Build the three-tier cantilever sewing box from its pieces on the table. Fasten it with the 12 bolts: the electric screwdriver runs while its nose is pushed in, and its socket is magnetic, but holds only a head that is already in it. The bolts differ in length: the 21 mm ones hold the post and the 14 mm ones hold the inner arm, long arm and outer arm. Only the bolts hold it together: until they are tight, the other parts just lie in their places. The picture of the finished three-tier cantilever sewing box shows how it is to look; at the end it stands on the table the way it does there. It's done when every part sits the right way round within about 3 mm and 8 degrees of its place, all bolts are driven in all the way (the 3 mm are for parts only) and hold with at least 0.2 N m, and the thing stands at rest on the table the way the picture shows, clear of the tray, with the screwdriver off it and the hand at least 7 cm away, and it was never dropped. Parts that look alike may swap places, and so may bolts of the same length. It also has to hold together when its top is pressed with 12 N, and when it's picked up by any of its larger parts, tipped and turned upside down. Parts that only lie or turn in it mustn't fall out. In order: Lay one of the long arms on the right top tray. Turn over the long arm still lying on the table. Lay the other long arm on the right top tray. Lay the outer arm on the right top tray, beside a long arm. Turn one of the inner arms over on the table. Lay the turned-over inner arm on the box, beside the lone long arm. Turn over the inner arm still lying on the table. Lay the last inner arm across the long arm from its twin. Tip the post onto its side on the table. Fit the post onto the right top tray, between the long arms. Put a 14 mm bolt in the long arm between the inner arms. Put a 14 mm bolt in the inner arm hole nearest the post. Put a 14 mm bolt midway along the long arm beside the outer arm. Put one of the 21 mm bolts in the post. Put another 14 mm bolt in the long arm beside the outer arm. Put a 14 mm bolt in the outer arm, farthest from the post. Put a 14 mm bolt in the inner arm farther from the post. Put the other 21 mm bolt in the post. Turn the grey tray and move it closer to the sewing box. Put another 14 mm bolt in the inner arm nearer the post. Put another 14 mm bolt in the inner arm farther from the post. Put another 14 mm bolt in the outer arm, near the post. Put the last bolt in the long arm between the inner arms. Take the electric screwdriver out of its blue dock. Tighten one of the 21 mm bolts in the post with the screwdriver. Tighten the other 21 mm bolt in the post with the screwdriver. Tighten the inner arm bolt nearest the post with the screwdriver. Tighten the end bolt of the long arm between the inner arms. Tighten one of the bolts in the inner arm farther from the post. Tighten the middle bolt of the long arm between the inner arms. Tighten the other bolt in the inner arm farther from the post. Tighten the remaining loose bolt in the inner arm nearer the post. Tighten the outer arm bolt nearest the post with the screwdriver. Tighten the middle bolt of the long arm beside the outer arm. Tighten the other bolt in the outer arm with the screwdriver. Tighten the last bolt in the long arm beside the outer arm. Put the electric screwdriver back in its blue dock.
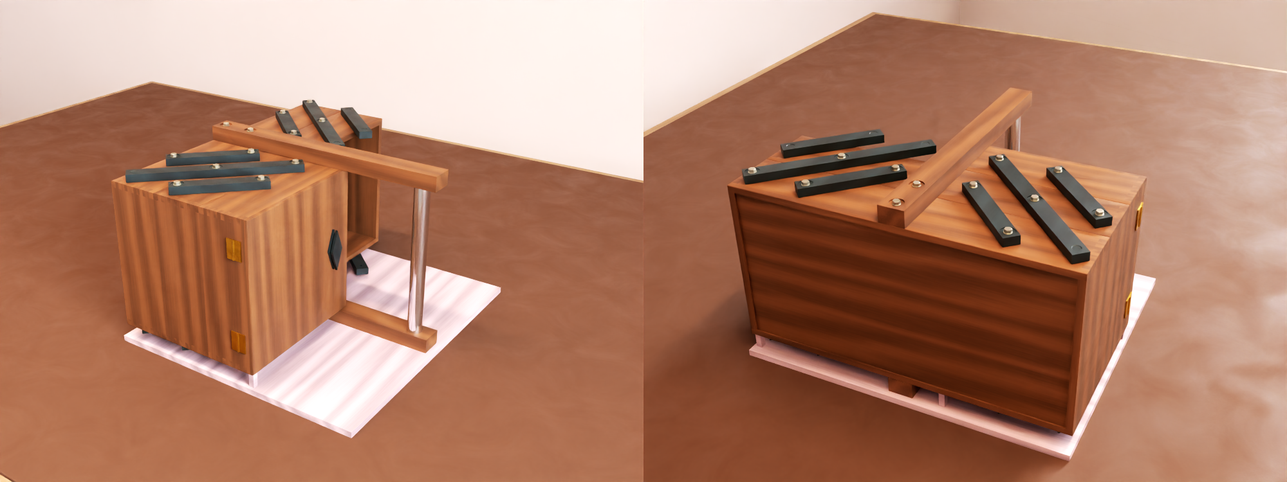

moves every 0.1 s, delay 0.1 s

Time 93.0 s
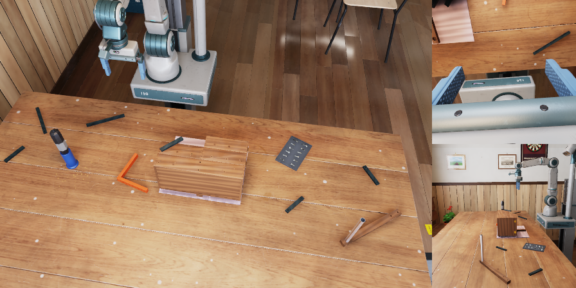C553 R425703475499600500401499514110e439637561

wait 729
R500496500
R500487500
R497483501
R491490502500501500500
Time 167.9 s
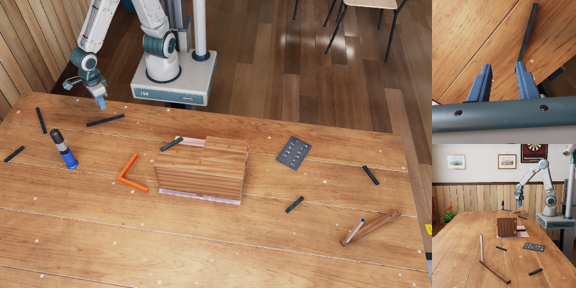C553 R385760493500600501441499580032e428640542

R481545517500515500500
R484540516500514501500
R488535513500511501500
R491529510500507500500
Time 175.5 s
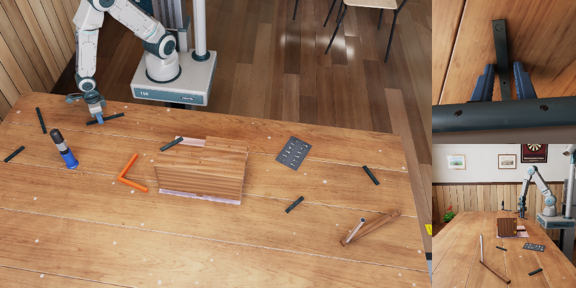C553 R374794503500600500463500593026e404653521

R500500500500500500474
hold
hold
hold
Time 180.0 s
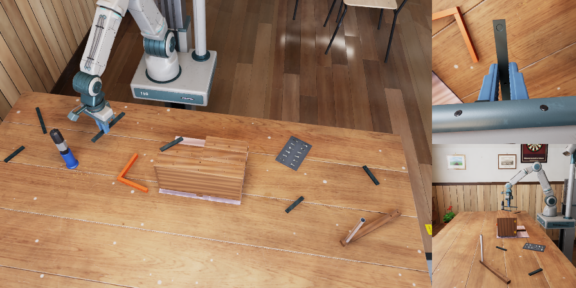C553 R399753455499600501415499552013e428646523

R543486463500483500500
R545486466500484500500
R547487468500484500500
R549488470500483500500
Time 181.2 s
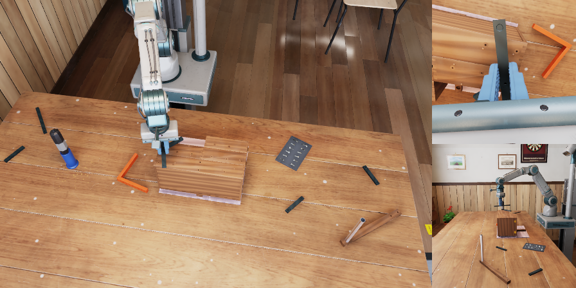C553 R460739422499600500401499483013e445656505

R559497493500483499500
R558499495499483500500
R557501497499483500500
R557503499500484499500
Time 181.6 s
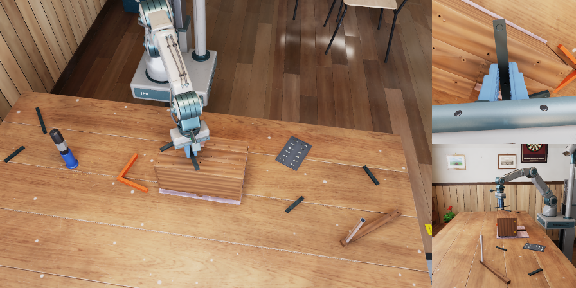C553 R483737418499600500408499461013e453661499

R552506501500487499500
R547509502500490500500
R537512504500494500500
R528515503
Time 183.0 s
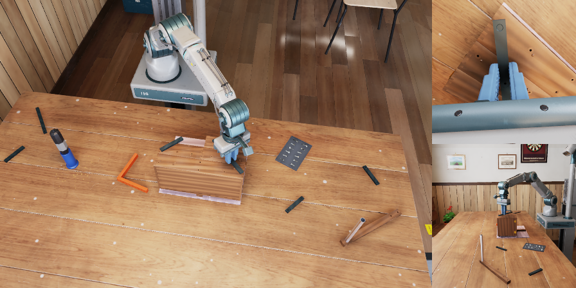C553 R513746420500600500418500442013e467671494

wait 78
R500501500
R499505500
R498509500499500499500
R498509500
R500506500
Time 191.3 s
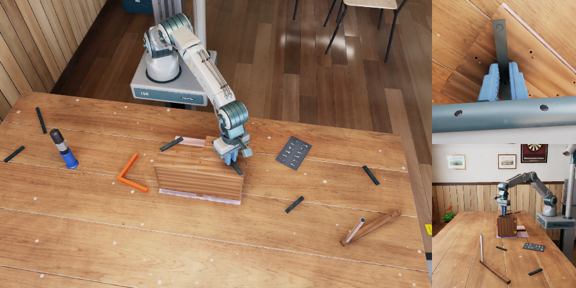C553 R513749420500600499418500442013e467671494

R501504500
R500504500
R500502500
hold
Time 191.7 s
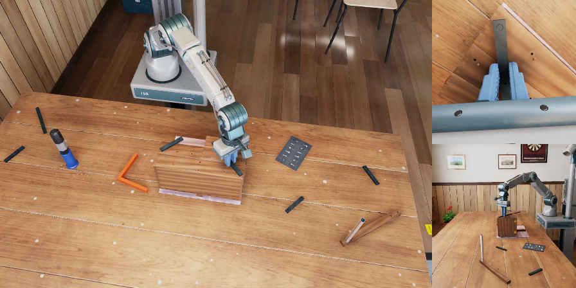C553 R513750420500600500418500442013e467672493

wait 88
R500501500
R500500500500500500515
R500500500500500500509
hold
R500499500
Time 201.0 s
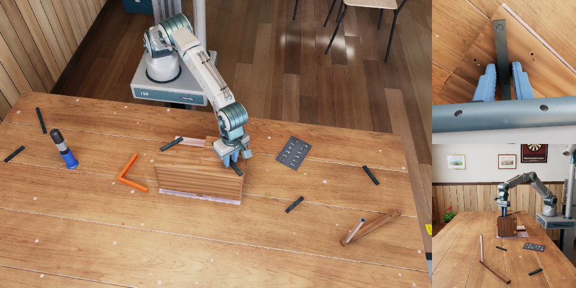C553 R513750420500600500418500442022e467672493

hold
R500491500
R499480500
R494467498500502500500
R486459494499504499500
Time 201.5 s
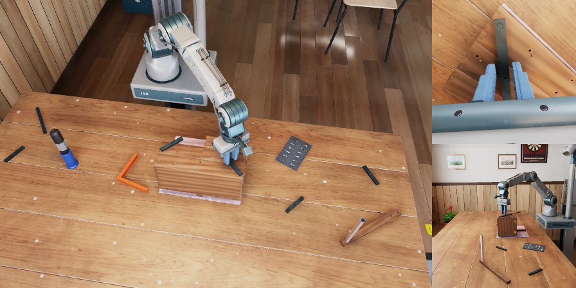C553 R513745420500600499418500443022e467671494

R473458488498509499500
R462462485497514498500
R454471483497518497500
R450478483496519497500
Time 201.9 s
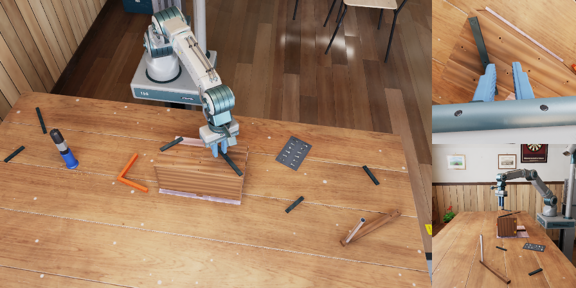C553 R501729415502600496411500455022e462667496

R446484484496520497500
R446487485497520496500
R444490487497520496500
R443492488497519495500
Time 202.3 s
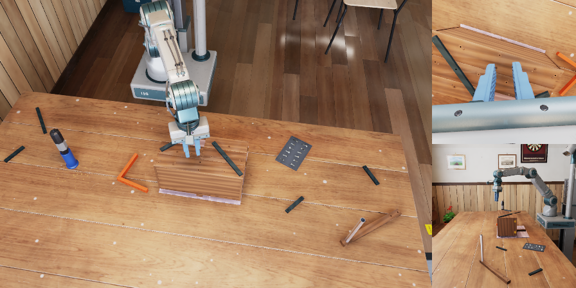C553 R480723408506599490402504482022e453662498

R442495491497519495500
R441497493497520495500
R441499496497520495500
R442499498497519495500
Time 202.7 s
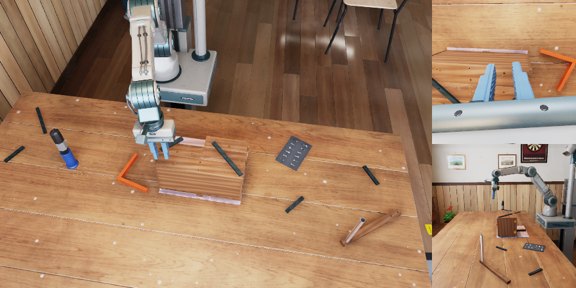C553 R457721404509598484401510509022e443659501

R442500501497519494500
R442502502498519493500
R442502504498519493500
R442503506498519493500
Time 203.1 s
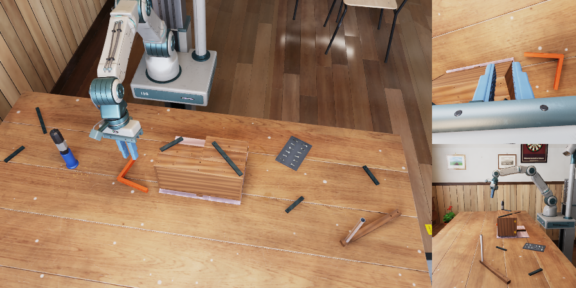C553 R430721404513596477409521537022e431656505

R443504510498519493500
R444504512498519493500
R445506514499519492500
R446507516499519492500
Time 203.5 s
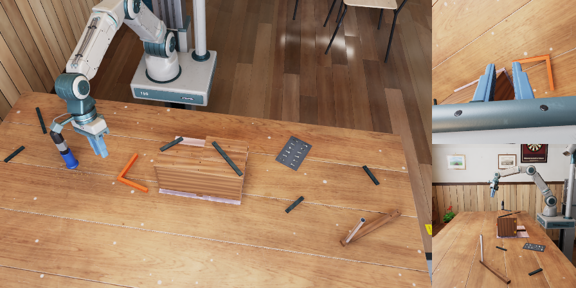C553 R410723407516595472423530556022e425654508

R445507519499519492500
R445506521499518491506
R446507523499518491500
R447508524500518491500
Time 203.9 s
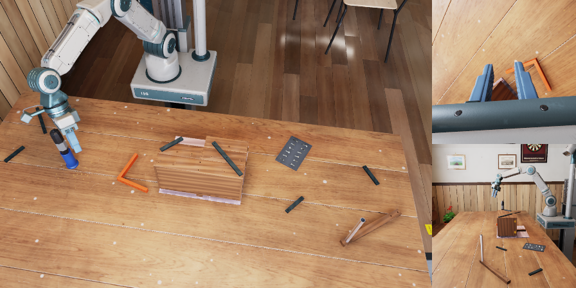C553 R388725415519592466444539573028e417654512

R449509526500518490500
R450510527500518490500
R451512530500518490500
R453512532500518490500
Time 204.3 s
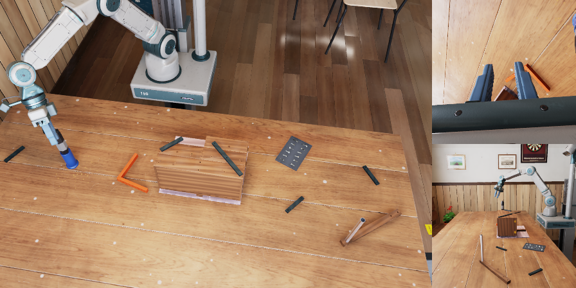C553 R364730427523589460474545585028e406655516

R455512533500517489500
R456512535500517489500
R458513536500517489500
R459514539500517489500
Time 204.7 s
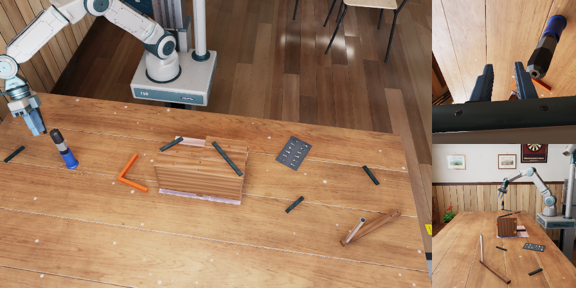C553 R348734438525586455499547588028e399657519

R460515540501517488500
R461516540501516488500
R464516541501516488500
R466516543501516487500
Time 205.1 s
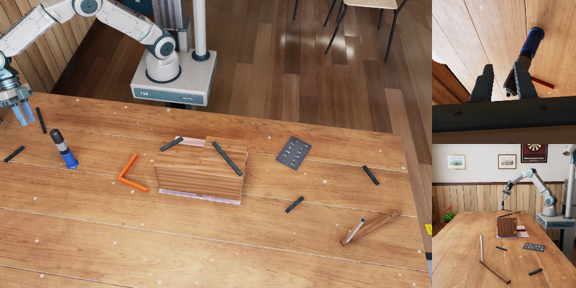C553 R332740454528582450527544586028e389660524

R468517544501516487500
R469519544501516487500
R472520544502515487500
R474521546502515486500
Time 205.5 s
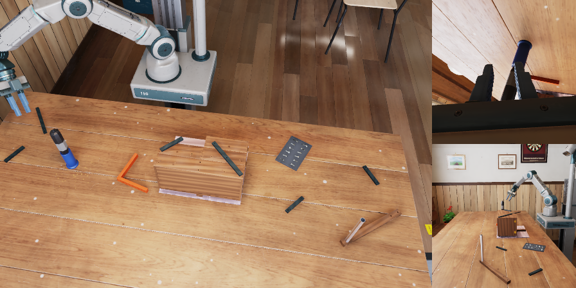C553 R319747472531577444553535578028e379665529

R476524547502515486500
R478525548502515486500
R480527547502514486500
R482529547502514486500
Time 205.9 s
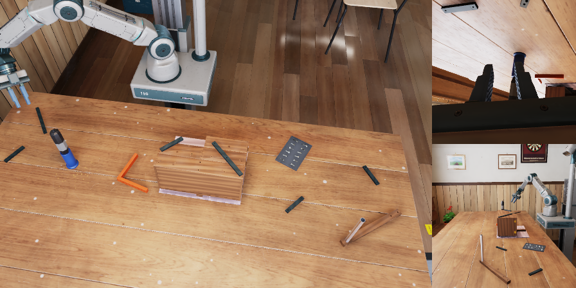C553 R309757490534573440573520565028e369673535

R484532546502513486500
R486534544502512487500
R489535539501509490500
R492536533501505494500
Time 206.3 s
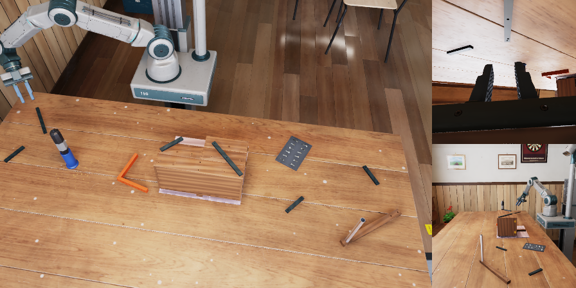C553 R303770509536568436586503551028e359684543

R495533524500502498500
R497530516
R498523509
R499518504
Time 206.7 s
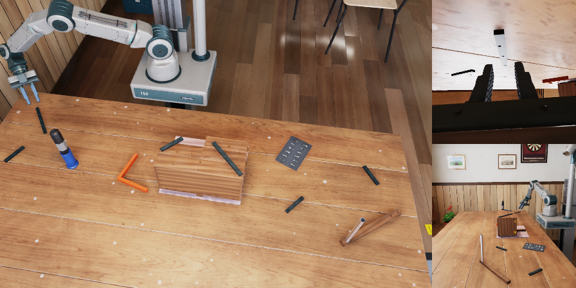C553 R300783518536567435587500549028e353694549

R500510501
R500505500
hold
R500500500
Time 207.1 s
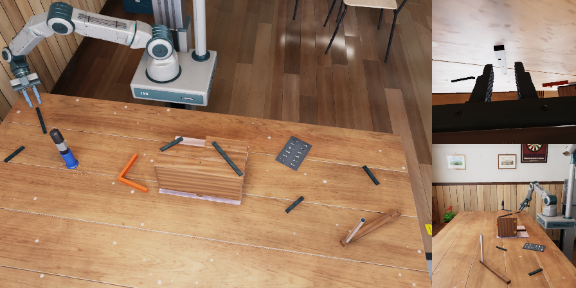C553 R300787518536567435587500549028e351697549

hold
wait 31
R500501500
R498507499
R497513498501501499496
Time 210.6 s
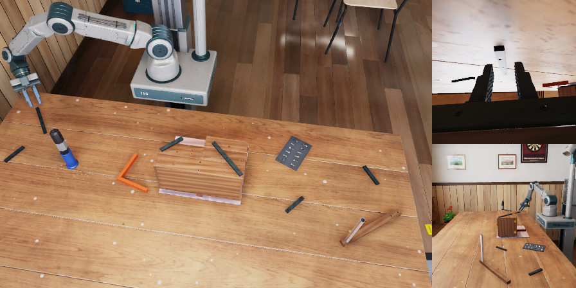C553 R300787518536567435587500549028e351697549

R497515498
R499512499
R500506500
hold
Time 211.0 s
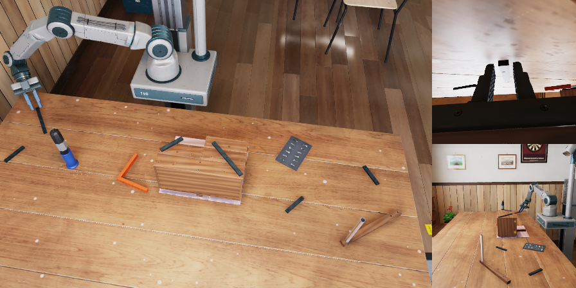C553 R299792518536567435588499548024e350701549

hold
R500501500500500500496
hold
R501501500500500500496
hold
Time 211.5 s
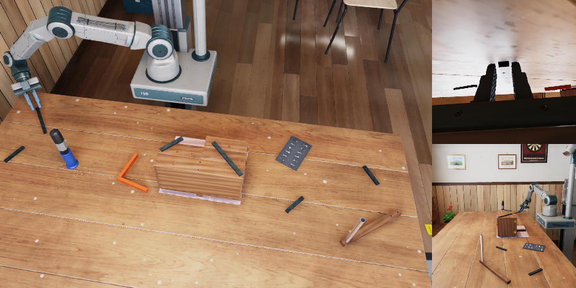C553 R299792518536567435588499548020e350701549

R501500500500500500496
hold
R500500500500500500496
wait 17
R500497500501500500500
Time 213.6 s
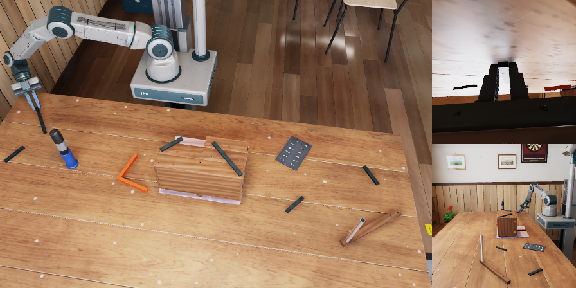C553 R299792518536567435588500548013e350701549

R499487501502500502500
R497475503504499506500
R494462507509498513500
R492455510514497518500
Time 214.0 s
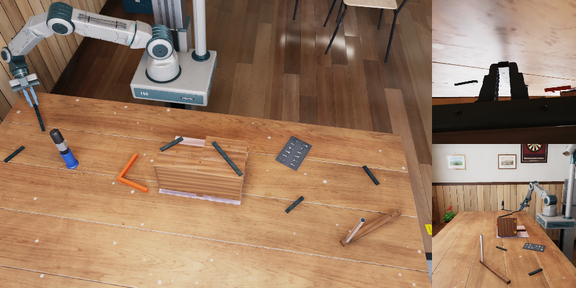C553 R298786519533571438587503549013e352696548

R490453511517496521500
R490458511519496522500
R491462510520496522500
R493465508520495522500
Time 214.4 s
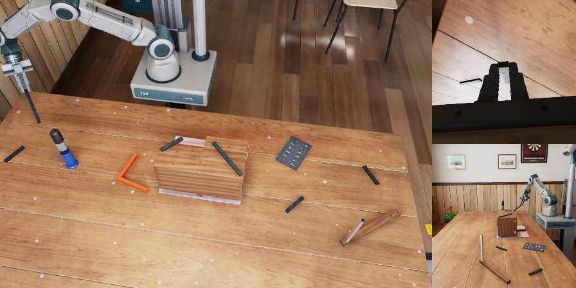C553 R294766524508592461581517556013e368672540

R495468505520495521500
R496473503521495521500
R499477501522495520500
R501480499522495520500
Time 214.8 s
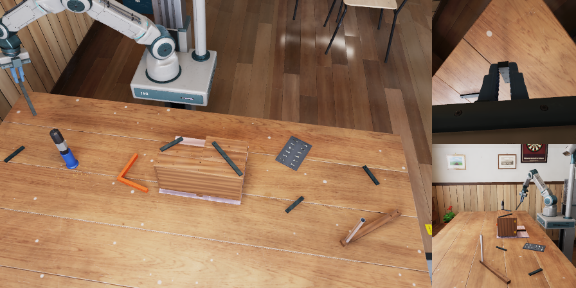C553 R292756525484598484572522566013e380663533

R502484497522495519500
R503488495523495519500e538496460
R505493494524496519500
R506497492524496518500
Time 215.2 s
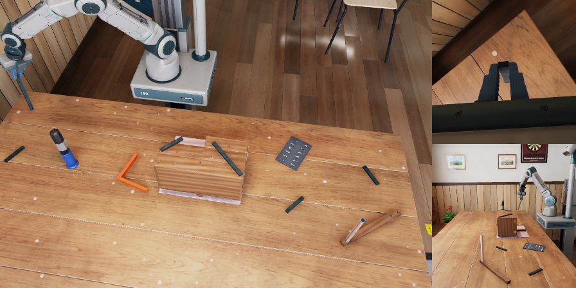C553 R293750525459590511561518577013e395657522

R507502491524496517500
R506506491524497517500
R506510491522498516500
R506512493518498513500
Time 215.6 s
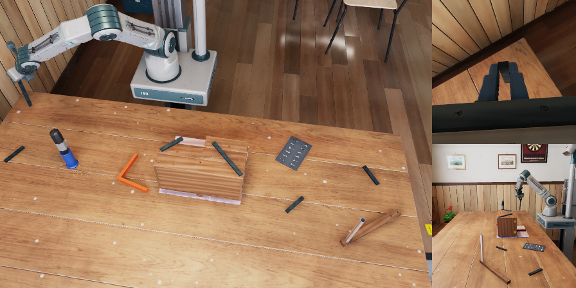C553 R296751521436568536553505585013e413672492

R506514498511499507500
R507513499506500503500
R512510495
R519508489
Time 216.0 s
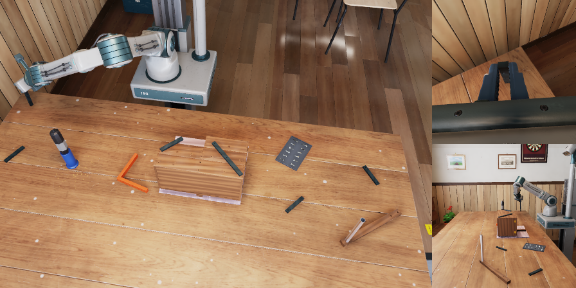C553 R298756520431559542552499585013e418683483

R524506486
R524507485
R524508485499500498500
R525509485497500496500
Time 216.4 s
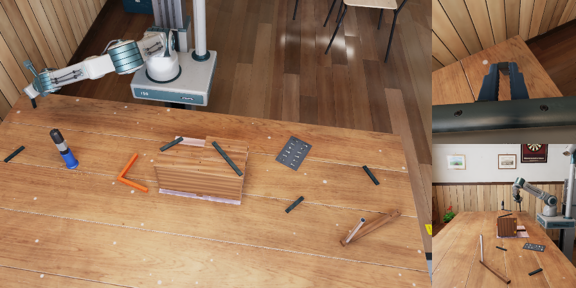C553 R307758514431559543552499585013e426686479

R527511484494500491500
R529515482492500486500
R531520480489500482500
R532525480487500479500
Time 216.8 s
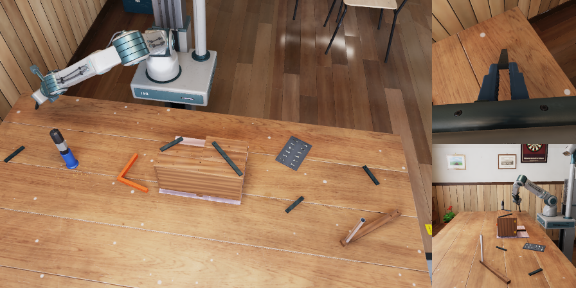C553 R318763508440571537552499585013e431679482

R531529480486500478500
R529531482486500477500
R524532484486500477500
R519530487487500479500
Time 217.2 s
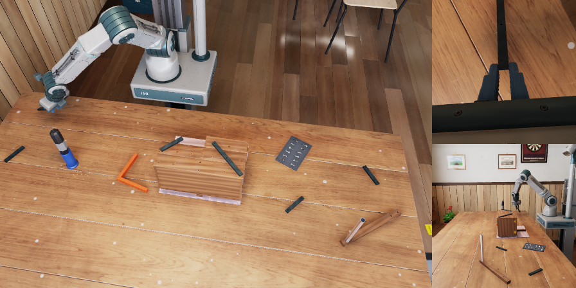C553 R331775500464591523552499586013e422666494

R512525491489501484500
R508520494491500487500
R505517497492500489500
R504517498493500490500
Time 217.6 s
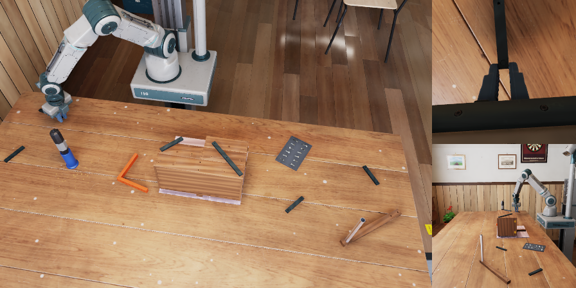C553 R336785497485598510552499586013e407664503

R503517498495500491500
R503516498495500492500
R502515499496500494500
R501512500496500495500
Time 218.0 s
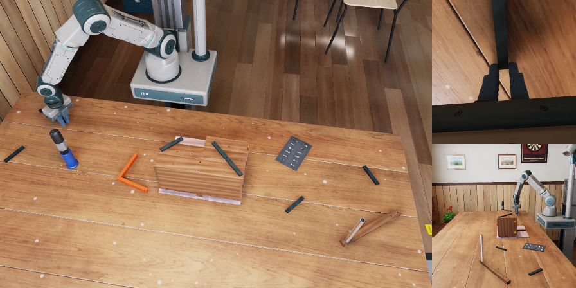C553 R338792496497600503552499585013e398666507

hold
hold
hold
hold
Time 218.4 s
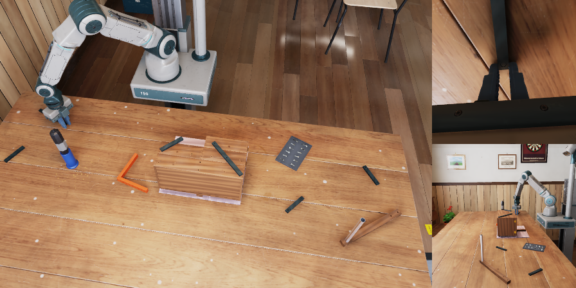C553 R338794496500600500552500586013e394667508

R500500500500500500514
R500500500500500500512
hold
hold
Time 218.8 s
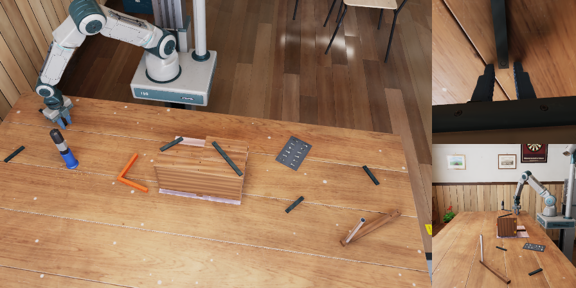C553 R338794496500600500552500586025e394667508

hold
R496499503
R488497508
R479496513
R474498517
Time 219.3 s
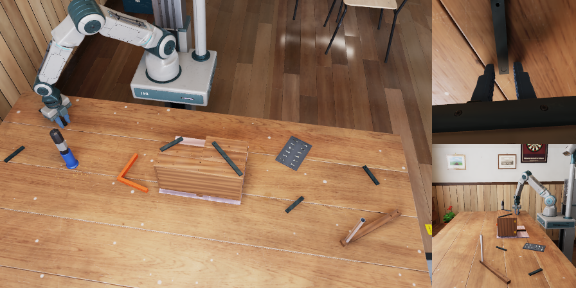C553 R335793498500600500552500586025e393667509

R472500518
R471501518
R472500517
R475501516
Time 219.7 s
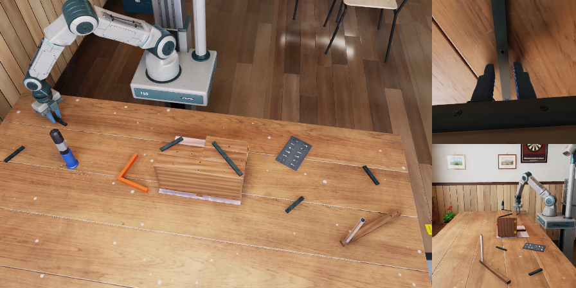C553 R323793504500600500552500586025e386670512

R480501513
R486502509
R492502505
hold
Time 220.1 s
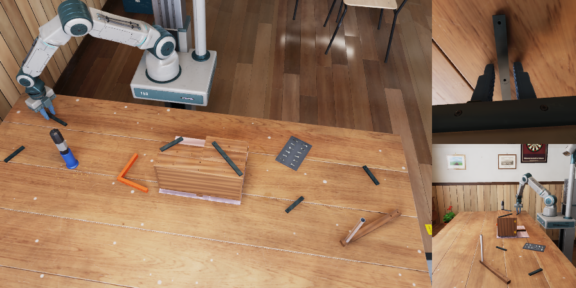C553 R316794509500600500552500586025e380674515

hold
R500500500500500500475
hold
hold
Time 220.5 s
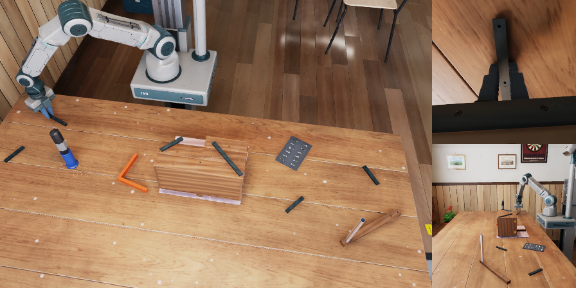C553 R315794509500600500552500586013e380674515

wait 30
R501499500
R502491499
R506482497
R517474490500497500500
